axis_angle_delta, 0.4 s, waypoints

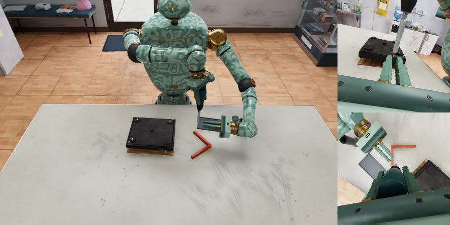R 537 133 285, 16 19 -97, 77 -64 0, 37. L 542 169 128, -16 -99 -1, -99 16 1, 9. Base. Camera 1397 13 991, -73 -3 -68, -3 100 0

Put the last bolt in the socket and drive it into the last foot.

right position: 2.1 -3.9 0.0; gripper: 2.7
left position: 0.5 3.0 2.0; rotation: -0.98 -0.16 -0.15 0.2; gripper: 0.9
base: 0.0 -0.1 0.0
